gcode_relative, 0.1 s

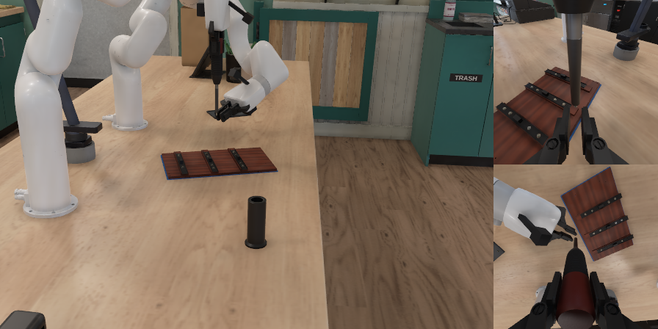R 400 120 328, 0 0 -100, -14 -99 0, 34. L 420 144 117, -60 -71 -37, -76 64 -1, 14. Camera 629 -1479 593, -8 93 -37, 100 9 2

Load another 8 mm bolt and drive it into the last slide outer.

T1 G91 G1 X-0.7 Y-1.2 Z1.0 A0.0 B0.0 C0.0 S0.0
T2 G91 G1 X6.6 Y9.9 Z0.0 A-0.3 B-0.7 C0.0 S14.0
